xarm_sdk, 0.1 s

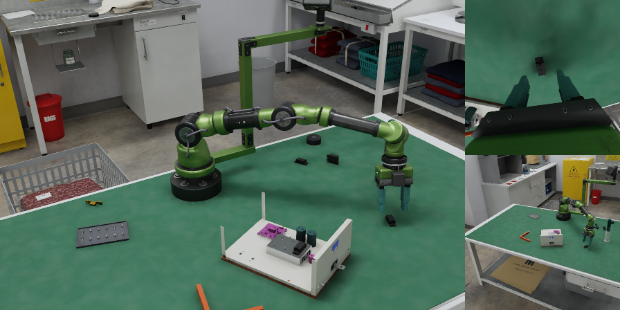R 479 409 54, 17 -8 -98, 42 91 0, 56. Camera 1417 -569 905, -79 40 -46, 47 88 -4
arm.set_servo_cartesian([478.7, 408.6, 54.2, 179.8, 10.8, 155.4])
arm.set_gripper_position(510)

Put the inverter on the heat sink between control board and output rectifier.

arm.set_servo_cartesian([477.3, 406.8, 40.2, 179.8, 10.8, 155.9])
arm.set_gripper_position(465)
